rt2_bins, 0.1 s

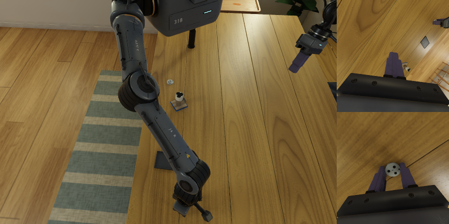R 615 -325 14, 1 0 -100, 49 -87 0, 36. L 439 226 331, 10 -40 -91, -4 -92 40, 0. Base. Camera 765 -474 918, -51 27 -81, 47 88 0

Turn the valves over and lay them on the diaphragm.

0 128 128 130 128 128 128 176 127 126 128 126 129 128 255 128 128 128
